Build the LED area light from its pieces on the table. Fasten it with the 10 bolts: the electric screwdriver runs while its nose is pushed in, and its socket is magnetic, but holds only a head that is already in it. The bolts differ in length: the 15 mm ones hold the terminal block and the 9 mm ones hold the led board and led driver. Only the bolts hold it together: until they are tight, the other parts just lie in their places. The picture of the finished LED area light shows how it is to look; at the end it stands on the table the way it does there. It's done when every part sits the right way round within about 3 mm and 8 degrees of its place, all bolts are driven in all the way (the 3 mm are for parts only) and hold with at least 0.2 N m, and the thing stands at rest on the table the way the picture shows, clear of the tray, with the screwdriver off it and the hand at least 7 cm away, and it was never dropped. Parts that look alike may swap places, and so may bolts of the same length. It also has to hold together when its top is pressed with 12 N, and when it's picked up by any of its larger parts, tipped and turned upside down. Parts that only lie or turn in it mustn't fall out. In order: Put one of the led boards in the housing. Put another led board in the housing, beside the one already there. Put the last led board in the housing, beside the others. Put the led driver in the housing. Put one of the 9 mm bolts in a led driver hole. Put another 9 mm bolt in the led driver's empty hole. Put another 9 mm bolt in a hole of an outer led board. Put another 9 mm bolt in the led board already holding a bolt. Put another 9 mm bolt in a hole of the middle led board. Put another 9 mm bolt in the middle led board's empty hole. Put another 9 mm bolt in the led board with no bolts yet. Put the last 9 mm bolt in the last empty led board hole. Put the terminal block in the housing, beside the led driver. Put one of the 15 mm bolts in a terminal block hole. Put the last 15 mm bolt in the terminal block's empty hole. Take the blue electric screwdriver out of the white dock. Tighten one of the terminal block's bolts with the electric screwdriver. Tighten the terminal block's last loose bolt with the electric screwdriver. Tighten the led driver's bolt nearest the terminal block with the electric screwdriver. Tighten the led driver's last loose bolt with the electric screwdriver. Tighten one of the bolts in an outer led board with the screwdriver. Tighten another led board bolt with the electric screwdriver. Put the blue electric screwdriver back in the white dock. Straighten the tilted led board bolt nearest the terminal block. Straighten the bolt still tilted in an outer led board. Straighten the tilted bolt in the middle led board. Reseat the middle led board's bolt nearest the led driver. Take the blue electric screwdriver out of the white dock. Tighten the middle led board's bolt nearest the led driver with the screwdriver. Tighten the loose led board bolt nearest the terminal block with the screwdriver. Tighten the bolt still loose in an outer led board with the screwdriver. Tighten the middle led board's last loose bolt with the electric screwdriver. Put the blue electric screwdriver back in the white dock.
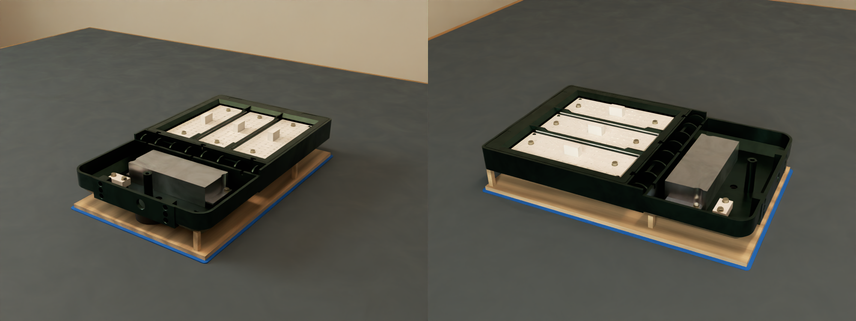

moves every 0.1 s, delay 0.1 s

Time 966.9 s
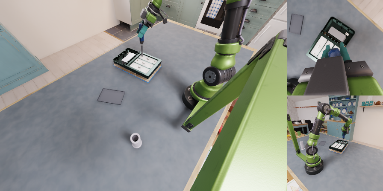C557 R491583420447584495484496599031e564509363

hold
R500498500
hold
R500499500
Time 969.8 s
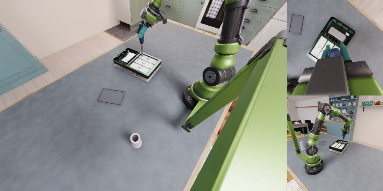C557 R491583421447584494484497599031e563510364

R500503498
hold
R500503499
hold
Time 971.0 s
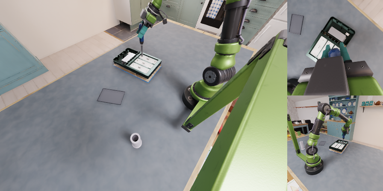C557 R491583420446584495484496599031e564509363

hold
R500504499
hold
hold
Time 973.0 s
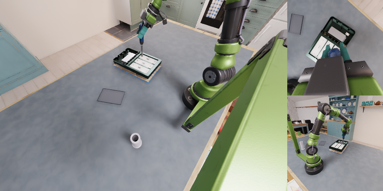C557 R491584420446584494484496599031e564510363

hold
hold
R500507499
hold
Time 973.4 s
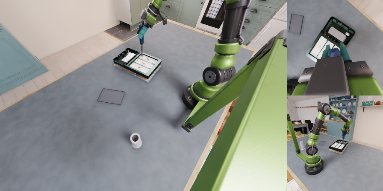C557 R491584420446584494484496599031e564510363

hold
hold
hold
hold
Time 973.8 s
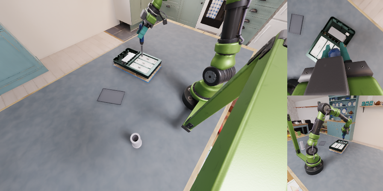C557 R491584420446584494484496599031e564510363

hold
hold
hold
hold
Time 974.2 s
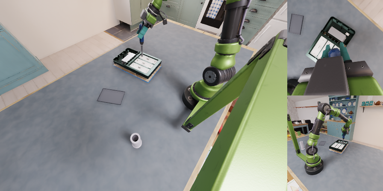C557 R491584420446584494484496599031e564510363

hold
hold
hold
hold
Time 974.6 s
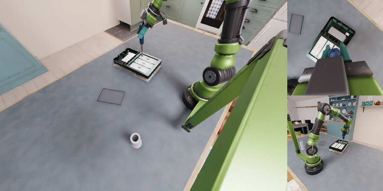C557 R491584420446584494484496599031e564510363

hold
hold
hold
hold
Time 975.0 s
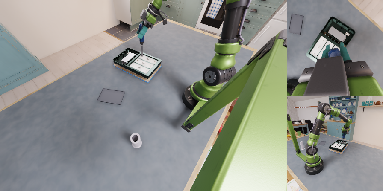C557 R491584420446584494484496599031e564510363

hold
hold
hold
hold
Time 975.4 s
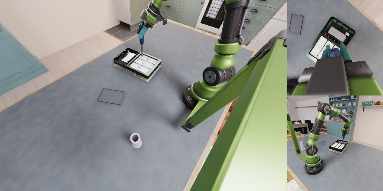C557 R491584420446584494484496599031e564510363

hold
R499506499
R499504499
R499501500
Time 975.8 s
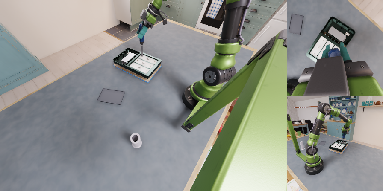C557 R491584420446584494484496599031e564510363

R499499500
R499498500
R500496500
R500494500
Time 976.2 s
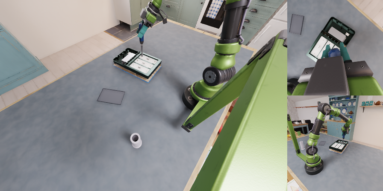C557 R491583421446584494484497599031e564510363

R500492500
R501492500
R501492500
R501493500
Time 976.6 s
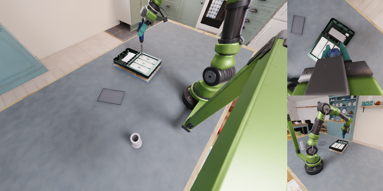C557 R491580420446584494484497599031e564509362

hold
hold
hold
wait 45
R501498492500497500500
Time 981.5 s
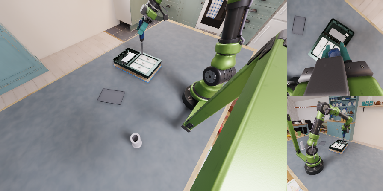C557 R491578420446584494484497599031e564509362

R503497482500494500500
R505497470500490499500
R506497460500486499500
R508497453500484500500
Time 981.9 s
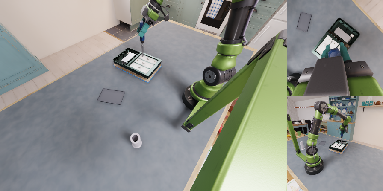C557 R493577409448584487470497595031e567507356

R510496449499483500500
R511497450499483500500
R511498454499484500500
R509500465499488501500
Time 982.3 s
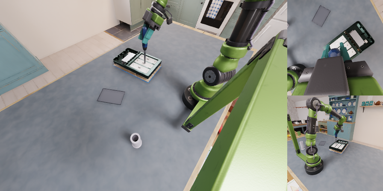C557 R497577390451584475450497587031e570504347

R505503477499492501500
R502503488
R501501495500498500500
hold
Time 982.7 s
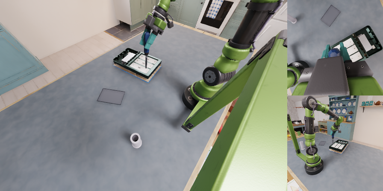C557 R499578381453583470442497581031e572503342

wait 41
R500500500
R501504500
R502508500
R502508501
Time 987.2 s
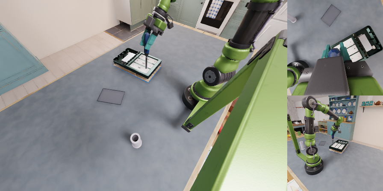C557 R499579381453583470442497581031e571503342

R501507501
R501506500
R501505500
R501503500
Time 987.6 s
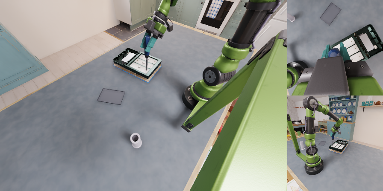C557 R499582381453583470442497581031e571503343

R501501500
hold
hold
R501502501
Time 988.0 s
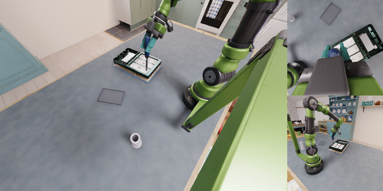C557 R499582381453583470442497581031e571503343

hold
hold
R500502500
hold
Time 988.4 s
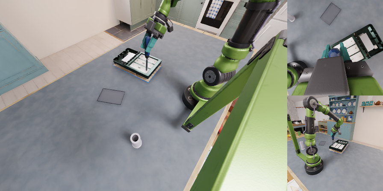C557 R500582382453583470442497581031e571503343

R500503499
hold
hold
hold
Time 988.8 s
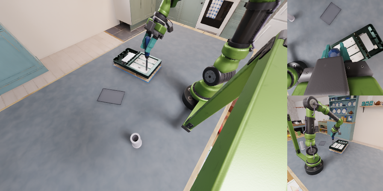C557 R499583381453583470442497581031e571503343

hold
hold
hold
hold
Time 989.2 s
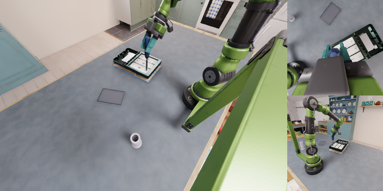C557 R499583381453583470442497581031e571503343

hold
R501503499
R501504499
hold
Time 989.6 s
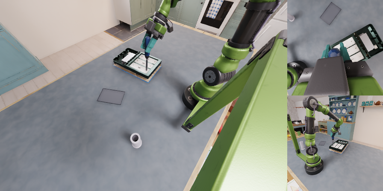C557 R500583381453583470442496581031e571503343

R500503500
hold
hold
hold
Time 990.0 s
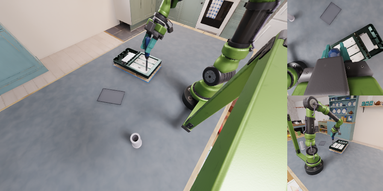C557 R500583381453583470442497581031e571503343

R500503500
hold
hold
R500502499
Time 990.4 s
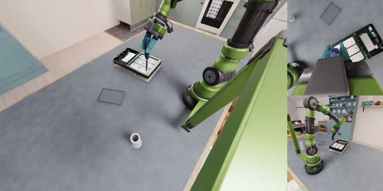C557 R499583381453583470442497581031e571503343

hold
R500503500
hold
R499503500
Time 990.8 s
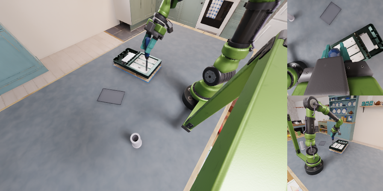C557 R499583381453583470442497581031e571503343

hold
R500503500
hold
hold
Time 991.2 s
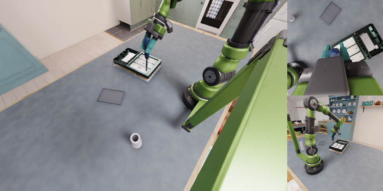C557 R499584381454583470442497581031e571504344

R501503499
hold
hold
R500503500
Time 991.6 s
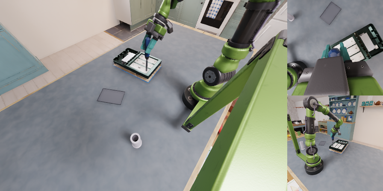C557 R499584381453583470442496581031e571503343

hold
R500503500
R500504500
hold
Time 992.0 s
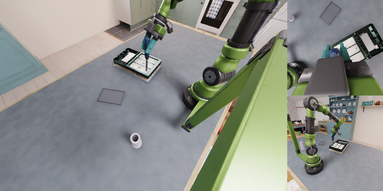C557 R499584381453583470442497581031e571503344

hold
hold
hold
hold
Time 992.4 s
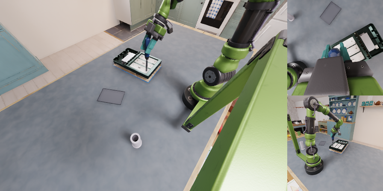C557 R499584381453583470442497581031e571504344

hold
hold
hold
hold
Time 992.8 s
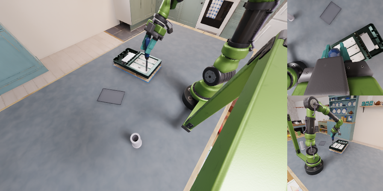C557 R499584381453583470442497581031e571504344

hold
hold
hold
hold
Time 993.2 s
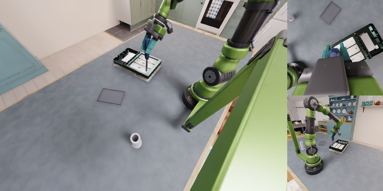C557 R499584381453583470441497581031e571504344

R500502500
hold
hold
hold
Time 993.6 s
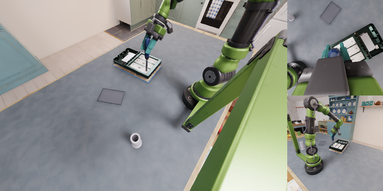C557 R499584381453583470442497581032e571504344

hold
hold
hold
hold
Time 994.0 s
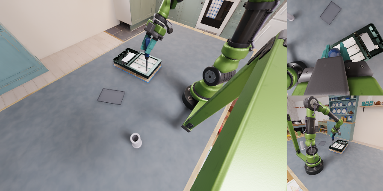C557 R499584381453583470442497581032e571504344

hold
hold
hold
R500503500
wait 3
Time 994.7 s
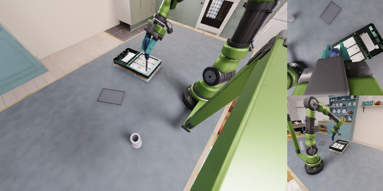C557 R499584381453583470442497581032e571504344

R500503500
R501504501
hold
hold
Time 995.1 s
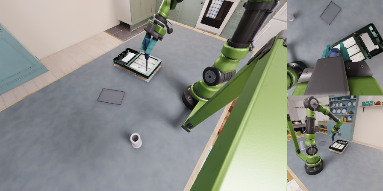C557 R499584381453583470442497581032e571504344

hold
hold
hold
hold
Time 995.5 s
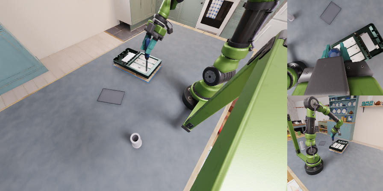C557 R500584381453583469442497581032e571504344

hold
hold
hold
hold
hold
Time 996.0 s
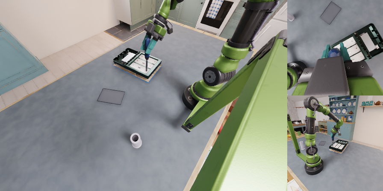C557 R500584381453583469442497581032e571504344

hold
R500503500
hold
hold
